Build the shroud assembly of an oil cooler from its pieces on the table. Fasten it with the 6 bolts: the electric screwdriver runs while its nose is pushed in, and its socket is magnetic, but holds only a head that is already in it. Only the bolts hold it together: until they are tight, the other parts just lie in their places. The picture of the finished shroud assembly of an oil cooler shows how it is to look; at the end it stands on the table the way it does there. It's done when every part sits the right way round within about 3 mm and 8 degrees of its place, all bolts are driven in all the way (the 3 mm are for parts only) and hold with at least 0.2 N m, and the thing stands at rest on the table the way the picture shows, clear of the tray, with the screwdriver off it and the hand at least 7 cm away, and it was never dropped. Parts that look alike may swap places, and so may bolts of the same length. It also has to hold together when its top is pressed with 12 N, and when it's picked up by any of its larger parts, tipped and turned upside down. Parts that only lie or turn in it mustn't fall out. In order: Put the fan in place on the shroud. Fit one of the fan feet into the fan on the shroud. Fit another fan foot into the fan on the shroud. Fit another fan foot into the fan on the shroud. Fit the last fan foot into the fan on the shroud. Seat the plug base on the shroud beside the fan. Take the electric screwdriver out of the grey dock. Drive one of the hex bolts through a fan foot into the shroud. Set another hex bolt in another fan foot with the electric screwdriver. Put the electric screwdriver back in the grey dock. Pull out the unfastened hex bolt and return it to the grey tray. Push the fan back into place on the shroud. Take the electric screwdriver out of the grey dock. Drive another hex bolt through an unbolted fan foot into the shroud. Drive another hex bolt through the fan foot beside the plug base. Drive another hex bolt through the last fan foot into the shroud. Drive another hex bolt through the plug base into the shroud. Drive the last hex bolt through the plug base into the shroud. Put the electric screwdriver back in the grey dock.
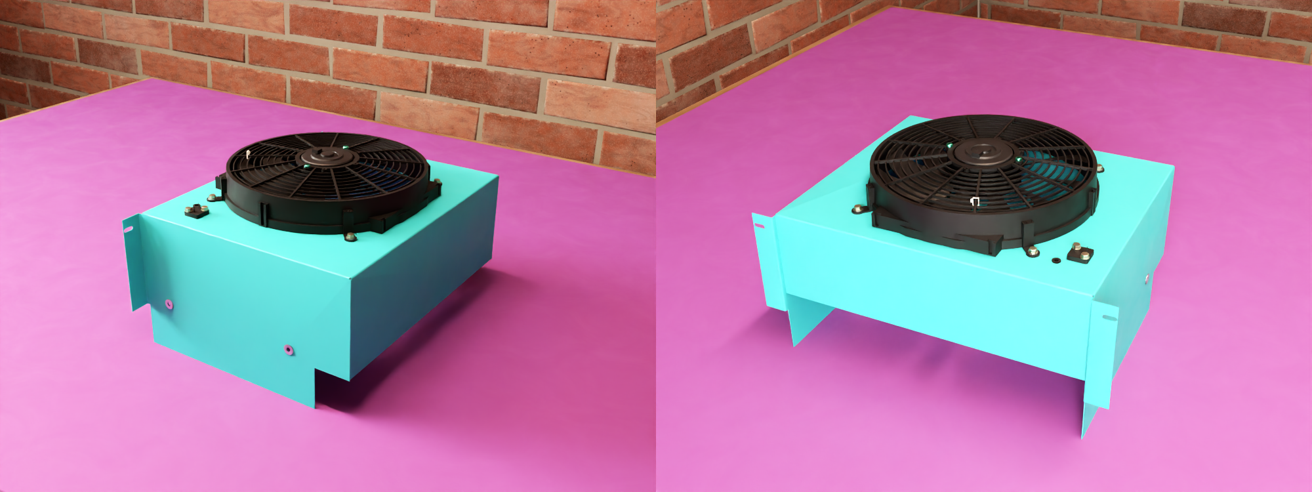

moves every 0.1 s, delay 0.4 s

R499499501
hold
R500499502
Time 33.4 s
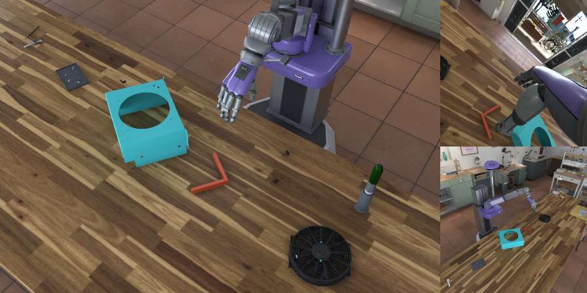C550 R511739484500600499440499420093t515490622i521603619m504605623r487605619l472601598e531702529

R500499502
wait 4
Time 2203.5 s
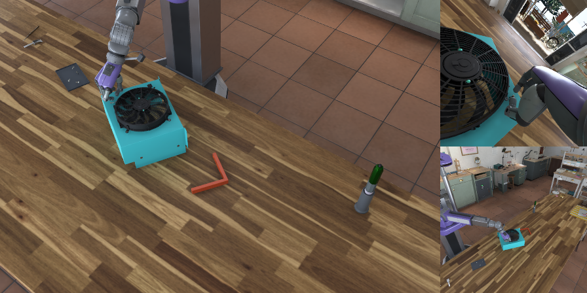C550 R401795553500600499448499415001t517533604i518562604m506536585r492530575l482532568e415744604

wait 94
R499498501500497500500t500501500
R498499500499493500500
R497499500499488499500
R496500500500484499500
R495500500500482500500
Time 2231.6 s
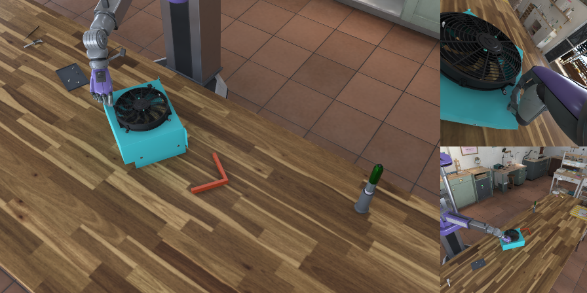C550 R397800551501600500515500401000t518541603i520552602m507533570r492528564l483531556e395748603

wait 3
Rt501504499
hold
hold
Ri501497498
Rt500504497i501497498r500501499
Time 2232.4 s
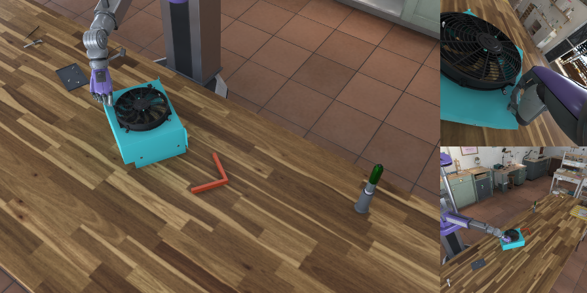C550 R397800551501600500515500401000t518541603i520552602m507533570r492528564l483531556e395748603

hold
Ri500496498
hold
hold
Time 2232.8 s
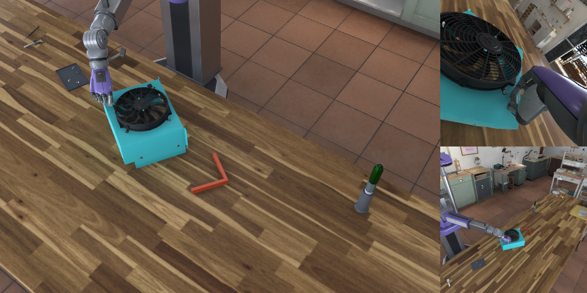C550 R397800551501600500515500401000t518542603i521551601m507533570r492528564l483531556e395748603

hold
Rt501504498
hold
hold
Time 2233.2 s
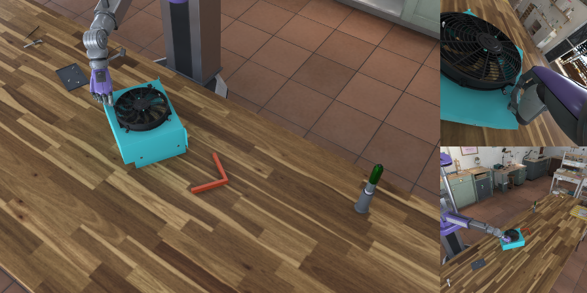C550 R397800551501600500515500401000t518543603i520551602m507533570r492529564l483531556e395748603

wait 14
R500497502
R500492502
R498488504499501499500
R493485509498503499500
R488485517497505500500
R483487524497506500500
R480492527498506500500
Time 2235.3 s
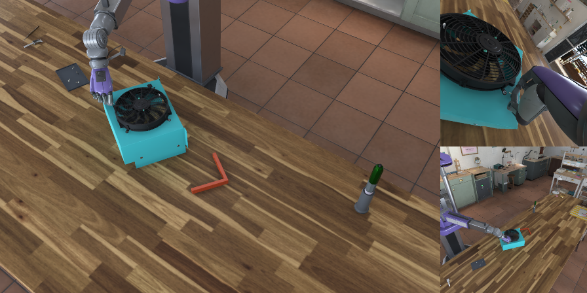C550 R397799551501600500515499401000t518543603i520551602m507533570r492529564l483531556e395746603

R479497528499506500500
R480501528499506500500
R479504528499506501500
R479507528500505501500
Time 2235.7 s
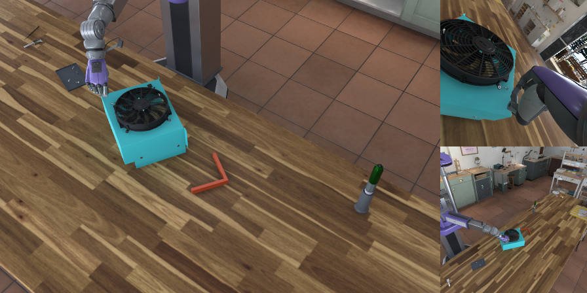C550 R392793558501600496508496400000t518543603i520551602m507533570r492529564l483531556e392743614

R480509528501505500500
R481511528501505500500
R481511528501505500500
R481511527501505500500
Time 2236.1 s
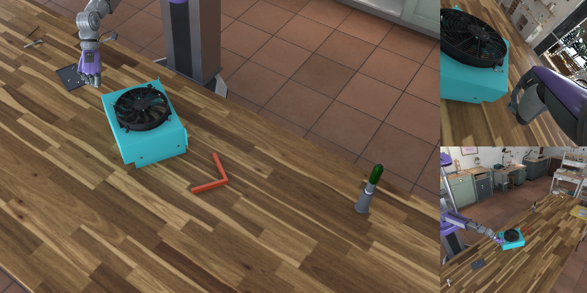C550 R383795570501600494499494400000t518543603i520551602m507533570r492529564l483531556e388745626

R481513526501505500500
R482514526501505500500
R482513526501505501500
R482514526501505501500
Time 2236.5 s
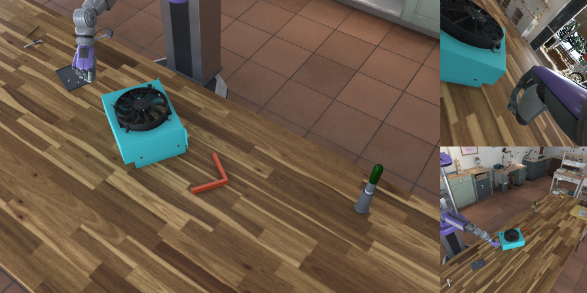C550 R376799581501600495492495400000t518543603i520551602m507533570r492529564l483531556e383749636

R482514526501505500500
R483515526501505500500
R483516525502505500500
R483516525502505500500
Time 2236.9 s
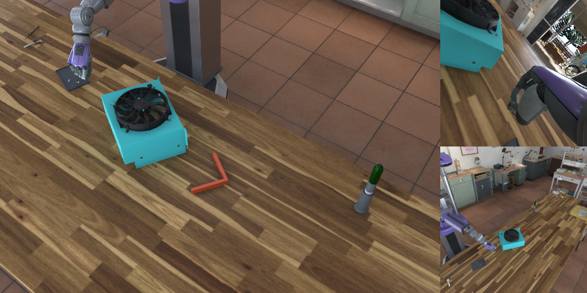C550 R368806592500600496485496401000t518543603i520551602m507533570r492529564l483531556e380753645

R483516525501505500500
R483517526501505500500
R484519524501505500500
R484520523501506500500
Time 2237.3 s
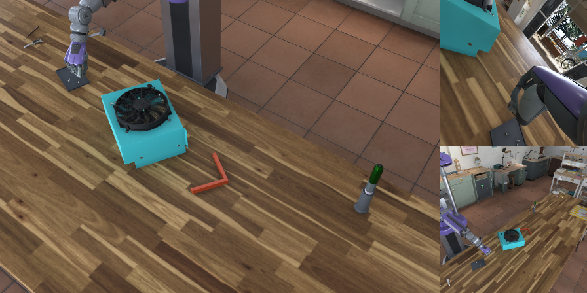C550 R361812602500600497477498403000t518543603i520551602m507533570r492529564l483531556e376758654

R484521522501506500500
R486522520501506500500
R489521516500505500500
R494517511500504500500
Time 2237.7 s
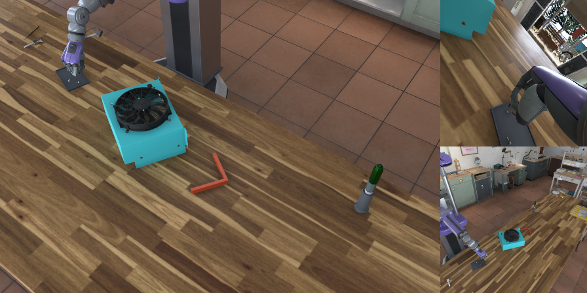C550 R354820612501600498470499404000t518543603i520551602m507533570r492529564l483531556e372764662

R497508505
hold
R500499501
hold
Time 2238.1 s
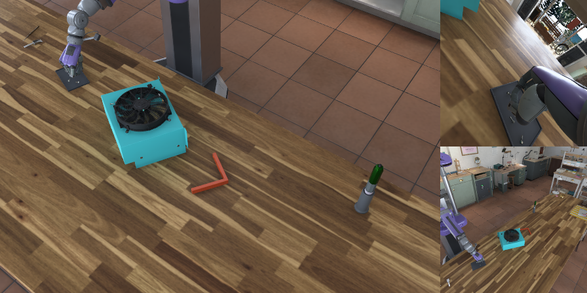C550 R349829620501600498463499407000t518543603i520551602m507533570r492529564l483531556e370771666

hold
hold
hold
hold
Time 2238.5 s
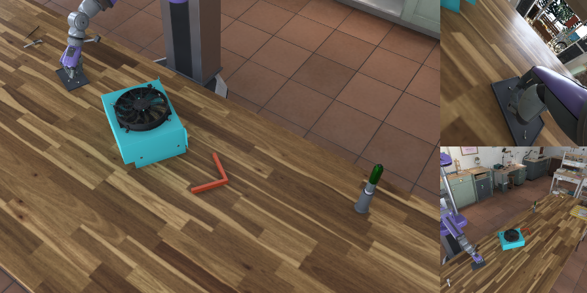C550 R349831621501600499462499408000t518543603i520551602m507533570r492529564l483531556e370772667

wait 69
R500496500t500503498i500498498m500500501l500500501
R500488500t500499500i500503500m500501504r500500503l500501504
R503479496500498501500t500493502i499509502m500500511r499501507l500501510
R509474489500495501500t499492502i498511503m499503514r499502512l500500508
R515471480500492501500t500492502l500500506
R520472472499490500500m500503506r500500505
R522473467499490500500t500498499m500501503r500501502l500501505
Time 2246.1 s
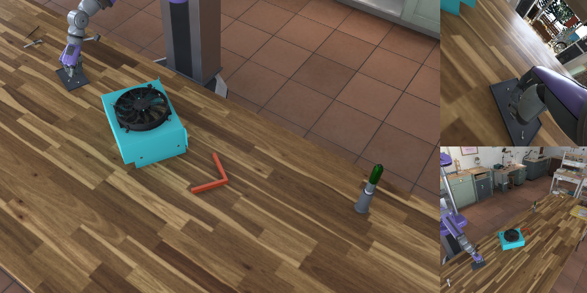C550 R349826620500600499463499407000t518541603i520554602m507533575r492529568l483531561e371768666

R524474465499490500500
R526475464498491500500
R527476464498491499500
R526479465498491499500
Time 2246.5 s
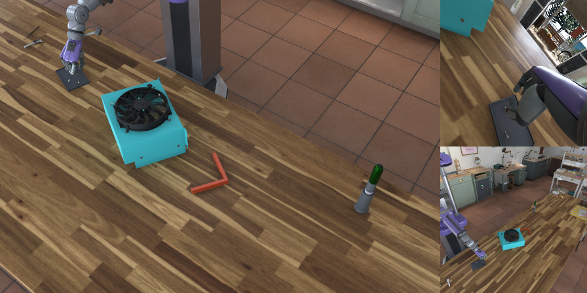C550 R356815609499600499475498403001t518533605i518562605m507536586r491531577l483531567e374759658

R526480464498491499500
R526481463498491499500
R527482462498491500500
R527483462499492500500
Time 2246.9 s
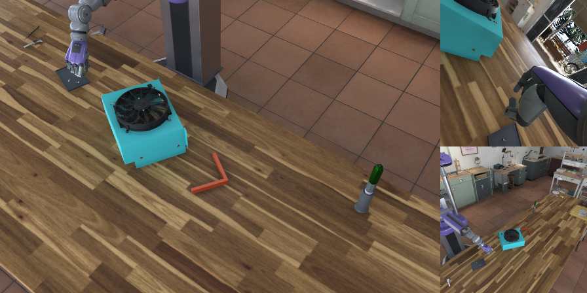C550 R367805593499600497488497401001t517533603i518563605m506536586r491532578l482532570e379752645

R527483462499492499500
R527485461499491499500
R528488462499490500500
R529492462500490500500
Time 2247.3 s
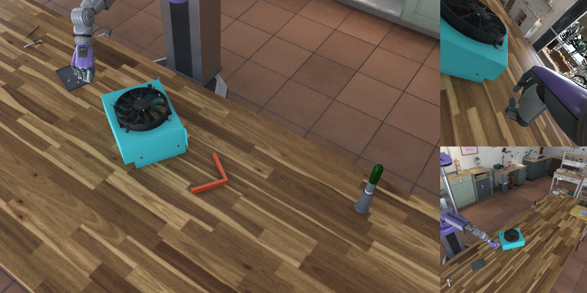C550 R379798577500600496500496400001t517533603i518563605m506536586r491532578l482532570e385746630

R528498463501490499500
R524504467501490499500
R517509477502491500500
R510509488502494500500
